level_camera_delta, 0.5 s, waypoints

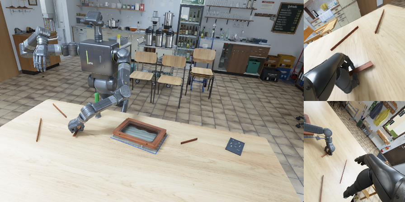R -668 391 1169, 0 100 0, 20 0 -98, 96, tips 15 -12 123, 21 106 124, 4 106 125, -13 107 122, -28 104 102. L -446 771 997, 0 98 19, 100 -1 3, 4, tips 18 -34 106, 18 -60 108, 6 -44 63, -10 -42 57, -22 -42 51. Base. Camera 779, 3 45 89, 100 -7 0

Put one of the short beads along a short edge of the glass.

R500500500 L501488500500500500496t500494497i501506497m500500500r499499499l500500500 B500500500
